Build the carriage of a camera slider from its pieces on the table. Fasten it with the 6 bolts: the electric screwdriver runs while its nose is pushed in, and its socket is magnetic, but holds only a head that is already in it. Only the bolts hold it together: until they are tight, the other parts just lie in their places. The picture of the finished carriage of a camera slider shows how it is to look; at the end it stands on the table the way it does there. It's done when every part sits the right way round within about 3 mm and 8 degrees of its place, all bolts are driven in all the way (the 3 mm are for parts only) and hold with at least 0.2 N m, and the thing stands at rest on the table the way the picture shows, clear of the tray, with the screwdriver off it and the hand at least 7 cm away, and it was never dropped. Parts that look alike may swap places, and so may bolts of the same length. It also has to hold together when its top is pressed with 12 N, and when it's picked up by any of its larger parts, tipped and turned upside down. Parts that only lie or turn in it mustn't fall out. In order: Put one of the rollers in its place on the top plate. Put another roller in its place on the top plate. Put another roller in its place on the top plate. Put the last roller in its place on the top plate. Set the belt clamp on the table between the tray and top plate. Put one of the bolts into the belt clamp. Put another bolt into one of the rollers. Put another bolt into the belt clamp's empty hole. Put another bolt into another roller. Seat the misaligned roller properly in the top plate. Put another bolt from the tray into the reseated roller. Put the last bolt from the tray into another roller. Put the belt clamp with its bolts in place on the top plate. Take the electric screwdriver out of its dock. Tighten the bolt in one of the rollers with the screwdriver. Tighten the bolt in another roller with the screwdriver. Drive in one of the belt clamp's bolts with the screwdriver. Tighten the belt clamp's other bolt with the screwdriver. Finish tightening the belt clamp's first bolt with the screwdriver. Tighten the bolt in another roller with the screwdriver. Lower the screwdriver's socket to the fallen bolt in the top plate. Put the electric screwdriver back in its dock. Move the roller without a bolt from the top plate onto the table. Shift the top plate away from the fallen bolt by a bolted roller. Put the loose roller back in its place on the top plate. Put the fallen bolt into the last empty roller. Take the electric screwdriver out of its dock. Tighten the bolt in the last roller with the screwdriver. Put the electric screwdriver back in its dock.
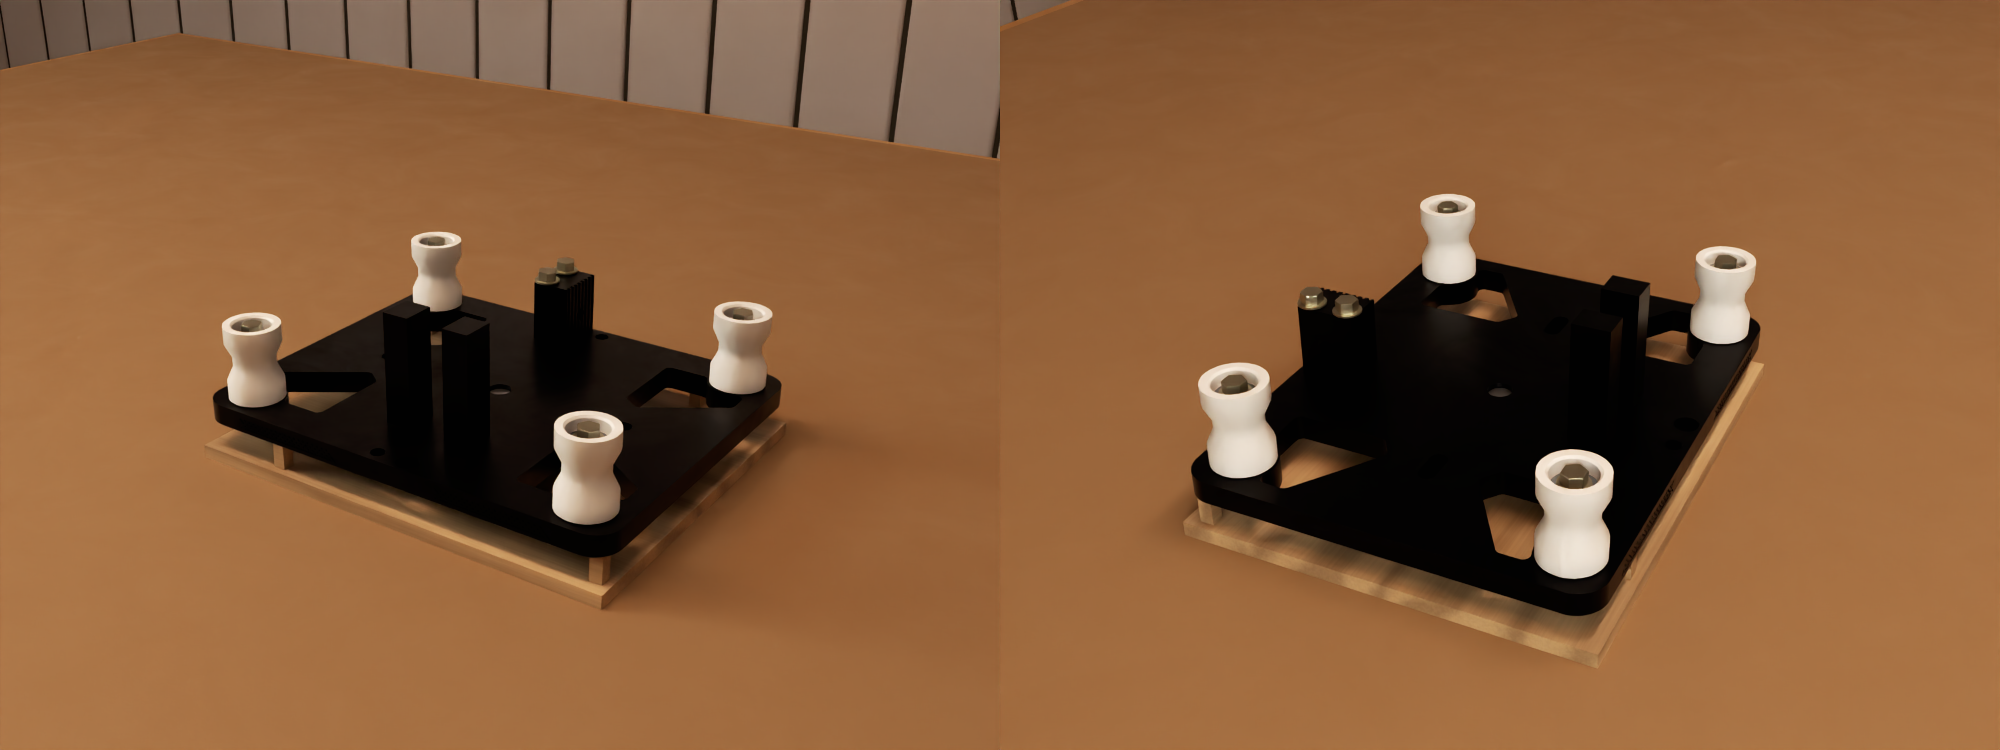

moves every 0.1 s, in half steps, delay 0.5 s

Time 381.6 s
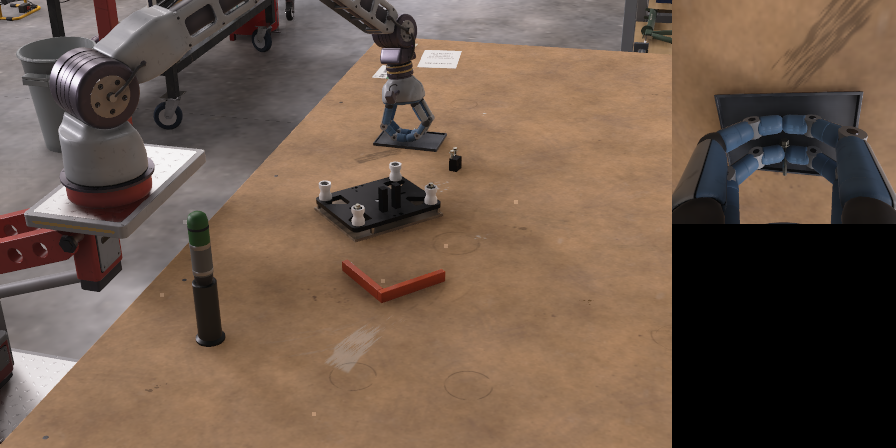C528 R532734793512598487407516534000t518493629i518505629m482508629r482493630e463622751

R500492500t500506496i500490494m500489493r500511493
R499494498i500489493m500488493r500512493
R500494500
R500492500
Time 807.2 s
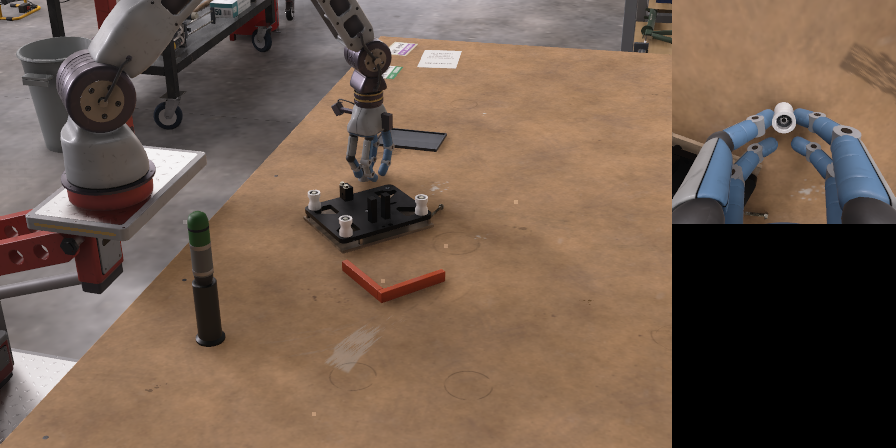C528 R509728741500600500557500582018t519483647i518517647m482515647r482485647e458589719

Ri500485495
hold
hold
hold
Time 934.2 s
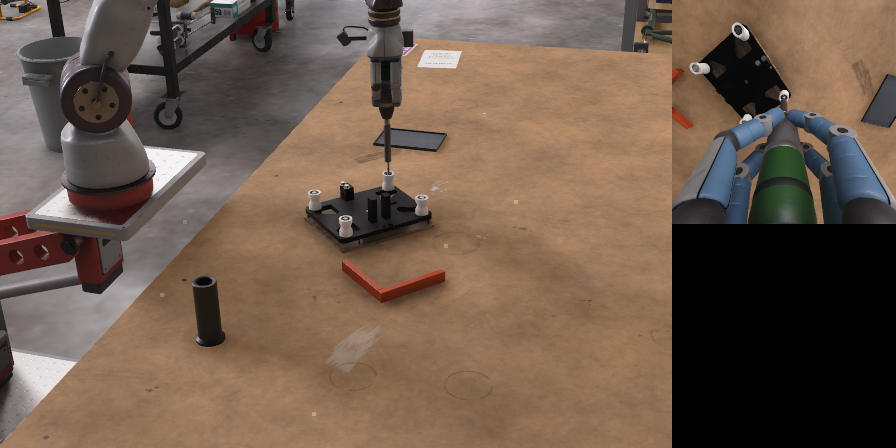C528 R518680718502600498508502600001t521493644i518511646m482506645r482494645e437569701

hold
hold
hold
hold
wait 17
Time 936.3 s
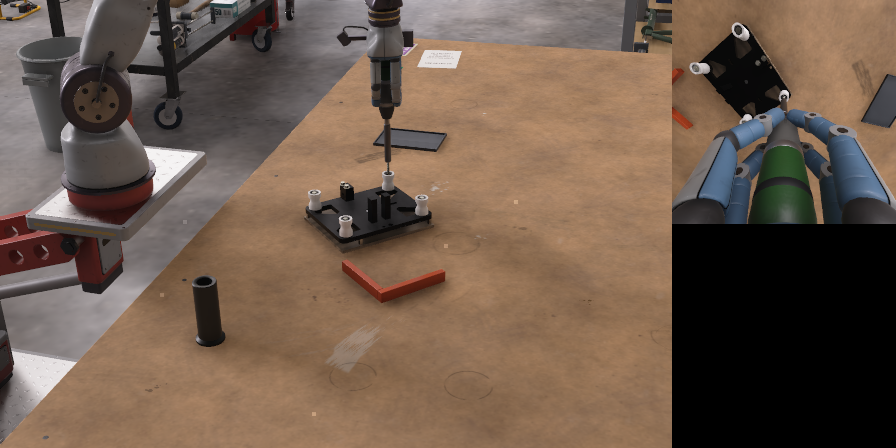C528 R518680718502600498508502600001t521493644i518511646m482506645r482494645e437569701

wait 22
R500500500
R498506501
R498510501
R499512503
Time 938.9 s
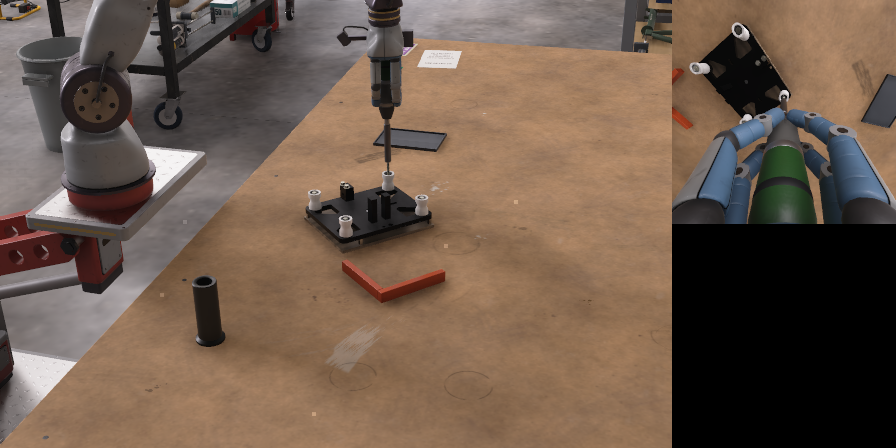C528 R518680718502600498508502600001t521493644i518511646m482506645r482494645e437569701

R499510503
R498510501
R499508498
R501508497
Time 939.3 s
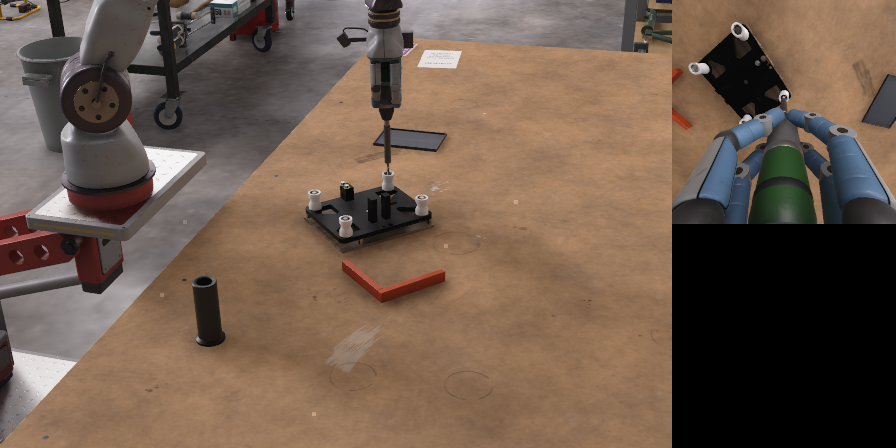C528 R517682718502600498508502600001t521493644i518511646m482506645r482494645e438569701

hold
R500502500
hold
R499502498
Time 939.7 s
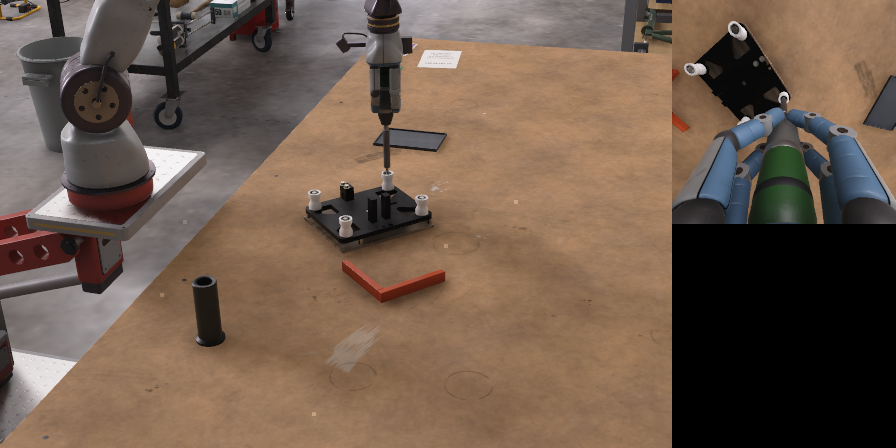C528 R517684718502600498508502600001t521493644i518511646m482506645r482494645e439570701

hold
hold
hold
hold
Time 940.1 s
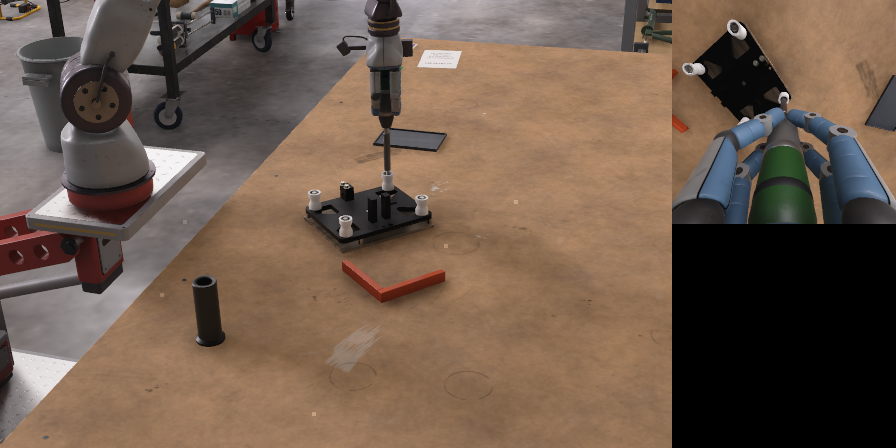C528 R517685718502600498508502600001t521493644i518511646m482506645r482494645e439570701

hold
hold
hold
hold
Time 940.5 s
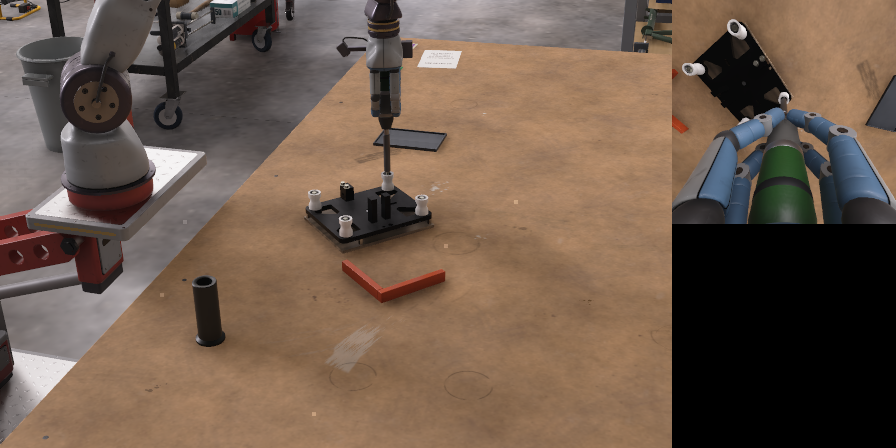C528 R517686718502600498508502600001t521493644i518511646m482506645r482494645e439570701

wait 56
R499496503
hold
hold
R500500500
R501504502
R501506502
R500506500
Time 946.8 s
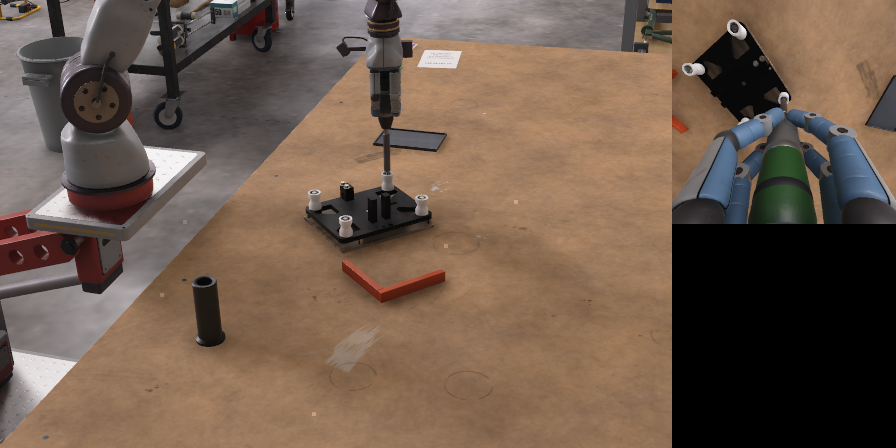C528 R517685718502600498508502600001t521493644i518511646m482506645r482494645e439570701

hold
hold
hold
R500498500
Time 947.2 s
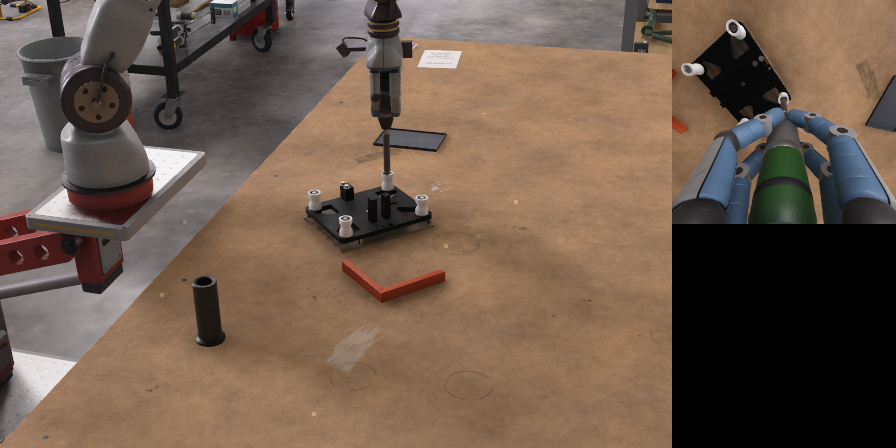C528 R517686719502600498508502600001t521493644i518511645m482506645r482494645e440570701

R500496500
hold
R500496500
hold
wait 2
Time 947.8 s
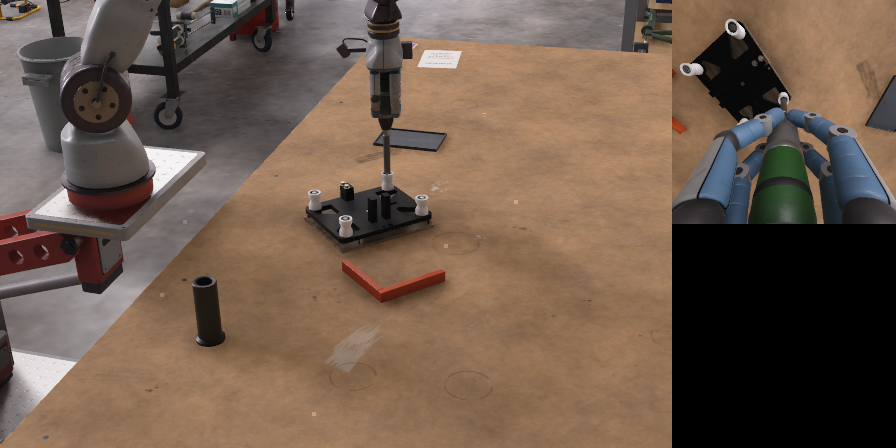C528 R517686718502600498508501600001t521494644i518511646m482506645r482494645e440570701

hold
hold
hold
hold
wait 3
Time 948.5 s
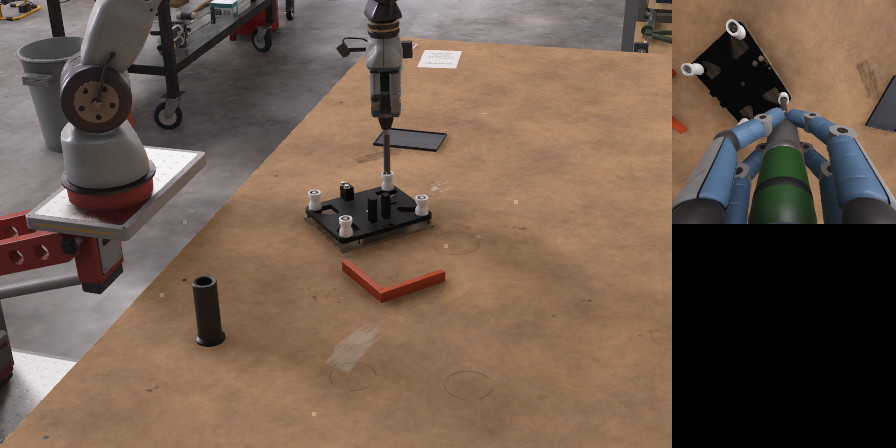C528 R517686718502600498508502600001t521494644i518511646m482506645r482494645e439570701

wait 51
R501502502
R501504502
hold
hold
hold
hold
hold
hold
